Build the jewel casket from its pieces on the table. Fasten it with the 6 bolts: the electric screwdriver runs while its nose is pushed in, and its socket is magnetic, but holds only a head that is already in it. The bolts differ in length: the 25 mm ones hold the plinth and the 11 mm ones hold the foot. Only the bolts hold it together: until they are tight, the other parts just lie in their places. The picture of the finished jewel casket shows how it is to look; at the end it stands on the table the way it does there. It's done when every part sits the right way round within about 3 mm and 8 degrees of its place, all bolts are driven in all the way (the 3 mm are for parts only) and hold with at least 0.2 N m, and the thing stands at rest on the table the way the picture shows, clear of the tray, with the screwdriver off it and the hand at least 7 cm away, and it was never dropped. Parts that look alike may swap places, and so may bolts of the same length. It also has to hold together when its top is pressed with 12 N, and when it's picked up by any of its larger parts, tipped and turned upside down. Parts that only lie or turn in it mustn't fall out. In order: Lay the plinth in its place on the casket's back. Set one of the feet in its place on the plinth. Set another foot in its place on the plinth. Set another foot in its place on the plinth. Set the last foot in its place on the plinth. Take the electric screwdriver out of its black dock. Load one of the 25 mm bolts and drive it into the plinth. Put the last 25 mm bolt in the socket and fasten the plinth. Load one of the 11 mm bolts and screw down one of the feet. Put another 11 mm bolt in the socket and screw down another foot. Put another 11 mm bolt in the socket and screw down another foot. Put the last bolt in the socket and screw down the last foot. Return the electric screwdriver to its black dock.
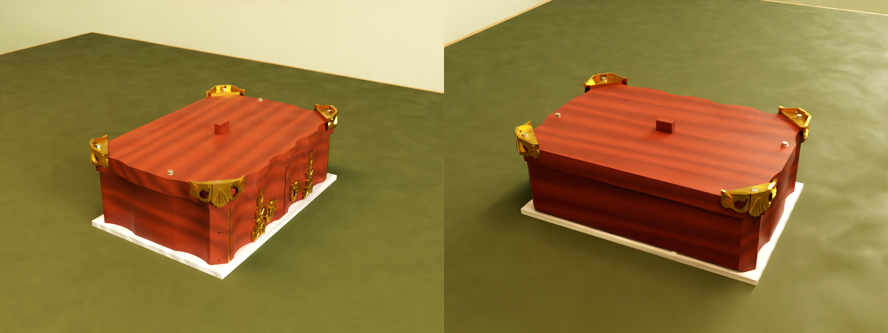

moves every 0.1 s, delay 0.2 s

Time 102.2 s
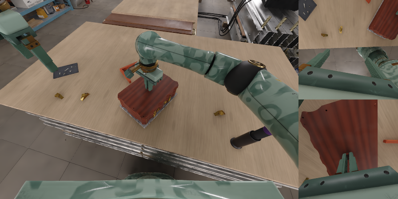C556 R499607338501600501426500568007e563556305 L420557321500600500586500449110e373519269 E500556

R493499495
R494499495
hold
hold
hold
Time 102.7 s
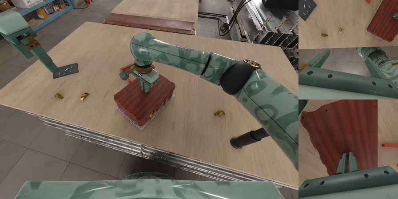C556 R496607336501600501426500568007e561556305 L420557321500600500586500449110e373519269 E500556

hold
Re500493502
hold
hold
hold
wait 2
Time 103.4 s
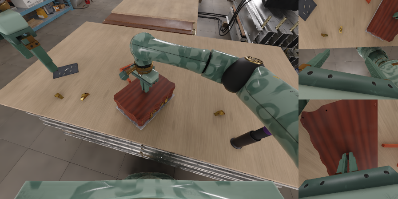C556 R496607336501600501426500568007e561554305 L420557321500600500586500449110e373519269 E500556

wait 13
R497499497
R499499498
R500501499499500501514
R500501499499500501507
hold
hold
R500498500
R500496499
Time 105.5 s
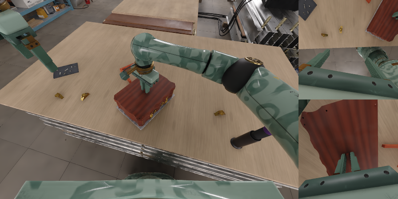C556 R496607336500600500426500568014e561554305 L420557321500600500586500449110e373519269 E500556

R500492499500500500509
R501488500
R501483500501500500512
R501479500
R500479500
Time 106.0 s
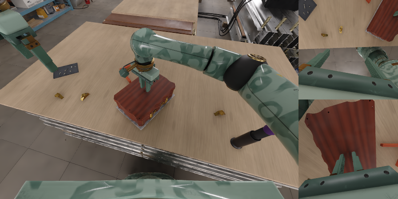C556 R496603336500600500426500568034e562552306 L420557321500600500586500449110e373519269 E500556

R500484499
R500490499
hold
hold
hold
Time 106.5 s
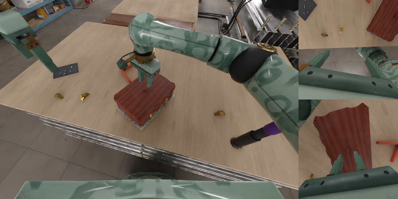C556 R496594336500600501426500568034e562546307 L420557321500600500586500449110e373519269 E500556

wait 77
L500500499500500500493
L499508503
L497519507500500500489
L495529512
L495535516500500500489
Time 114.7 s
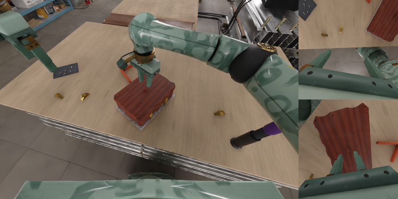C556 R496595336500600500426500568034e562546307 L420558321500600500586500449103e373520269 E500556

L494538517
L493539516501500500488
L493538515
L494538515501500499489
L493538515
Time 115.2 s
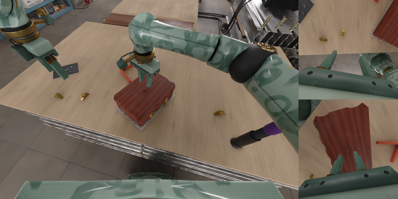C556 R496595336500600500426500568034e562546307 L416580331500600499586500449069e374531273 E500556

L492538515501501500489
L491540515
L491542514501500500495
L494539512
L497532508
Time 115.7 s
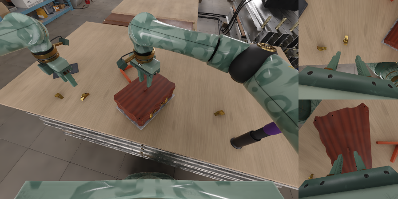C556 R496595336500600501426500568034e562546307 L413599338500600499586499448047e376540276 E500556

L500523504
L501515501
L501509500
L501506500
L501504500
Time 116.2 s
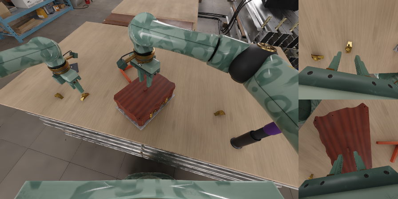C556 R496595336500600500426500568034e562546307 L411616342500600500586500449042e379547278 E500556

L500502500
L500501500
hold
hold
hold
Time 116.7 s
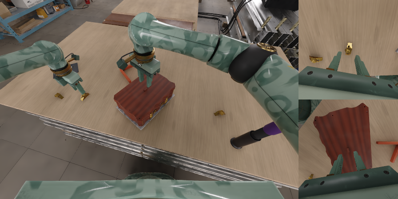C556 R496595336500600500426500568034e562546307 L411618343500600500586500449042e380548279 E500556

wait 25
L500501499
L501511500500499500500
L502522501499498500500
L501523500
L501517500
R500499499 L500511499
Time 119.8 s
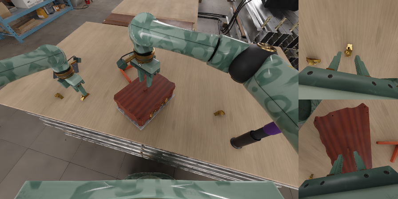C556 R496595336500600500426500568034e562546307 L412623343500600499587499450042e381550280 E500556

L499506499
L500504500
L500503500
hold
hold
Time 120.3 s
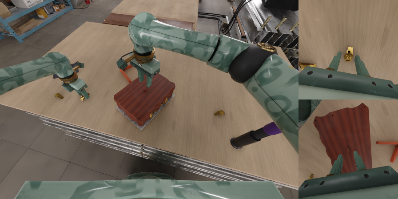C556 R496595336500600500426500568034e562546307 L412629343500600499587499450042e382553280 E500556

L501499500500499500493
hold
L500499499500500500493
L500499499
L500499499500500500493
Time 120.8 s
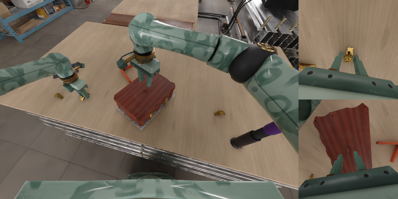C556 R496595336500600500426500568034e562546307 L412630343500600499587499451035e382554280 E500556

hold
L500499500500500500493
hold
hold
L500500499501500500504
hold
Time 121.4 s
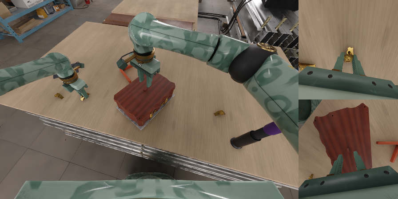C556 R496595336500600500426500568034e562546307 L412630343501600499587499451025e382553280 E500556

L500499499
hold
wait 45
R500499499500500500503
R500496498500501500500 L500492500
R500491496501503501504 L500480500500500499500
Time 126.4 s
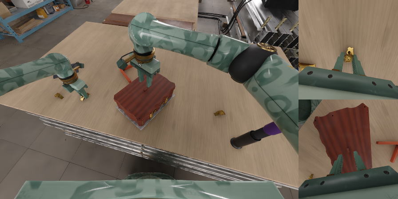C556 R496595336500600500426500568037e562546307 L412630343501600500587499451025e382553280 E500556

R501486494501505502500 L505470499501498495500
R501483492501507502505 L513465497503494488500
R500482492502507502500 L523465495504492484500e486487485
R501480493502508502506 L532468494505491481500
R501478492502509502500 L539471493504490480500
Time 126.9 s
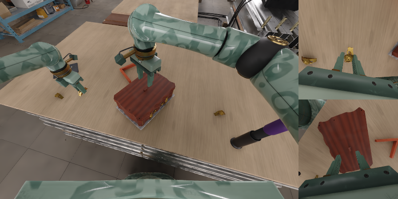C556 R496588333498600502433497574046e565542307 L415616342512599504589491456025e378549277 E500556

R501476492502509502505 L543475490503491479500
R501476492502509502500 L543477490503492479500
R501476491502509502505 L543477491502491479500
R501476491502509502500 L545478490501492479500
R502476491502510502504 L545478488501492478500
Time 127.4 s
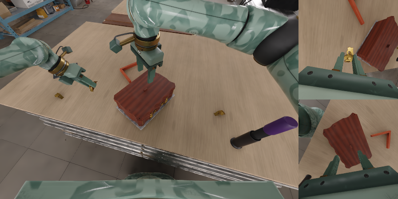C556 R497575329494599508448490585062e569531307 L440600338549586516585457471025e372547269 E500556

R501479492502509502500 L545478488501493478500
R500481493502507502503 L545477490501493478500e499504497
R499485494501506502500 L545478490500493478500
R499488496501505501500 L546479489499494478500
R500490497501504501500 L546479489499495478500
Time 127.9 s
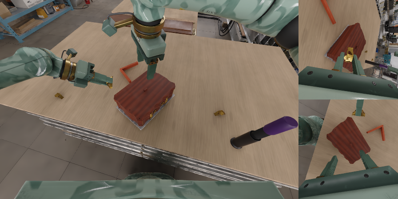C556 R497564325492599513462485591069e572521306 L465588332576560526565426482025e372549266 E500556

R500492497500503501500 L544479489499496478500
R501494498500502500500 L541479490499496479500
R501495498500501500505 L535481490499496481500
R500496498500501500500 L527485492499497486500
R500497499 L519490494500499490500
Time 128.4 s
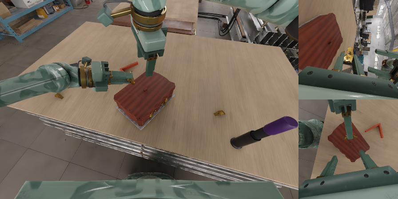C556 R497560324492599515468483593074e572517305 L487577326590528532534407488025e376557270 E500556

R500498499501501500500 L512493496500500494500
L507496498500499496500e503500504
L505497499
R501499499500501501503 L503498499500500499500
L502499499500500499500
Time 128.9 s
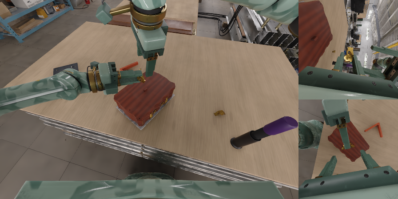C556 R497559323492598516469483593074e572516305 L494573325592518533523403489025e378559273 E500556

R500499499500500500495
hold
hold
hold
hold
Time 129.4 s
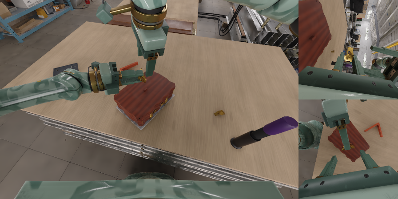C556 R497559323491598516470483594072e572516304 L494573325593517533522403489025e379559273 E500556

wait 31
R499505500500500500503
R496515501500501500500
R495521502500502500495
R495523502
R497519501500500500496
R500513500
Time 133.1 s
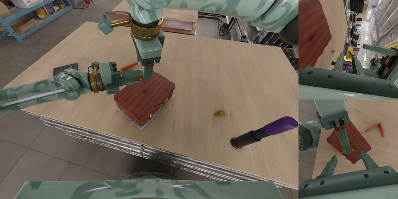C556 R495566324492598515471483594068e571520305 L494573325593517533522403489025e379559273 E500556

R501508500
R500504501
R500502501
R500502500
hold
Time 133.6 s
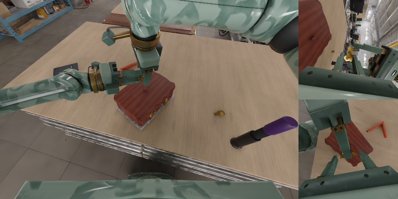C556 R495572325492598515471483594067e571525306 L494573325593517533522403489025e379559273 E500556

hold
R500500500500501500463
hold
R500499499
hold
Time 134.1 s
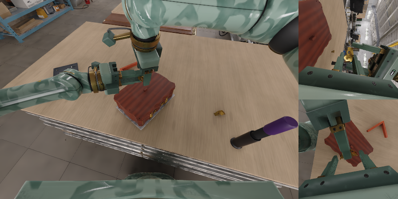C556 R495572325492598515472483594053e570525306 L494573325593517533522403489025e379559273 E500556

hold
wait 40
L500500500500500500515
L500500500500500500514
hold
hold
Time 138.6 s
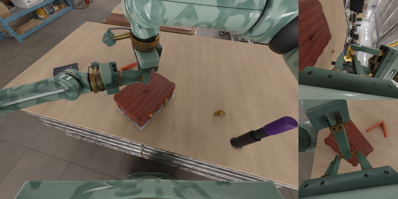C556 R495572325492598516472483594052e570525306 L494573325593517533522403489025e379559273 E500556

hold
hold
L494498497
L484496493
L473495490499500504500
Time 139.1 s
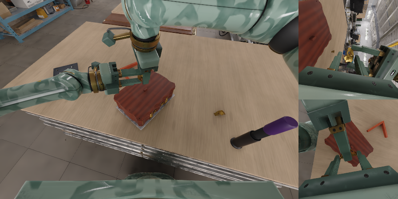C556 R495572325492598515472483594052e570525306 L494573325593517533522403489039e379559273 E500556

L465497488496500510500
L460497490493501518500
L456496495491501525500
R499503495500493499500e499508501 L453495498490500529500
R497509487501483497500 L451493500489500530500
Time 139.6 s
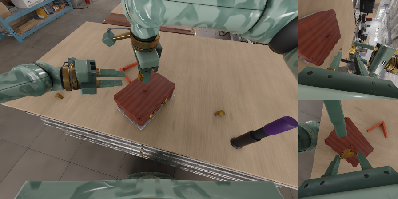C556 R495572325492598515472483594052e571525306 L476572320587538531541409496039e369550262 E500556

R496515481502474495500 L449492501489500531500
R496519477502469493500 L449491501489500531500
R497520474502467492500 L448490502489500530500
R496520473502466493500 L447488503489500531500e508477517
R496520472501466493500 L449487503489500530500
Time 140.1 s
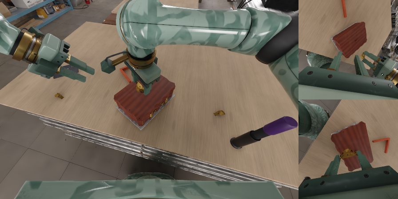C556 R493580316494599515434485573052e569532307 L448568320552583518583445511039e367536260 E500556

R497520472501466493500e489521500 L455488502491499527500
R497520474500467493500 L464491502493499522500
R497519478500471494500 L476493501495500515500
R498517484501477495500 L485495501497500510500
R499514492500486497500 L491497500498499507500
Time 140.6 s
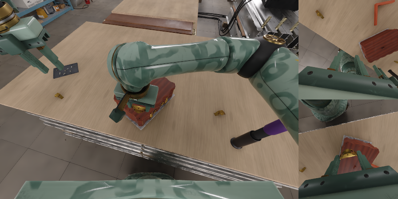C556 R491591301499599514402496518052e563542307 L424562321510599503598490516039e371526267 E500556

R500509497500493499500 L495498500499500504500
R500505500500497499500 L497499500499500503500
R500503501500498499500
R500503500
Re501507498
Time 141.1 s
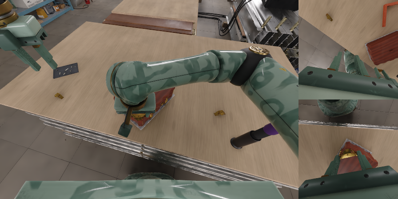C556 R490597299500599514400501497052e561548307 L420561321500600500599500516039e373523269 E500556

hold
hold
hold
hold
hold
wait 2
